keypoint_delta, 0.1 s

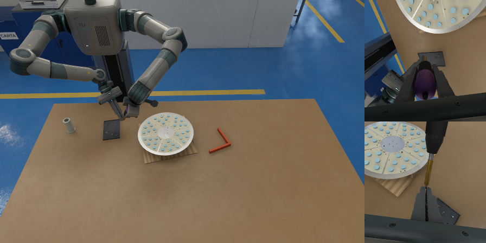R -338 1000 935, 44 75 -49, -75 0 -67, 2. L -272 875 864, -37 84 41, -1 43 -90, 35. Base. Camera 1109, 0 74 67, 100 0 0

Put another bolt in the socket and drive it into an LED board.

R500499500503500503497500497 L500499500501484531500514468 B500500500
